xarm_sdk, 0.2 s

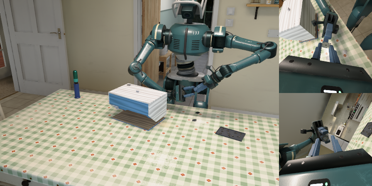R 323 92 180, 31 85 43, 60 18 -78, 36. L 334 122 194, -4 -75 -66, -76 45 -47, 25. Base. Camera 1869 270 757, -88 -31 -36, -33 94 0
right.set_servo_cartesian([323.5, 92.5, 180.2, -61.5, -26.9, -33.7])
right.set_gripper_position(279)
left.set_servo_cartesian([333.7, 122.3, 193.8, -145.0, -35.7, -142.9])
left.set_gripper_position(191)
base.move(0.0, 0.0, 0.0)

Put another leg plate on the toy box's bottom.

right.set_servo_cartesian([324.9, 98.5, 184.1, -61.5, -26.9, -33.6])
left.set_servo_cartesian([333.5, 122.3, 193.8, -145.0, -35.8, -142.9])
left.set_gripper_position(154)
base.move(0.0, -0.2, 0.0)
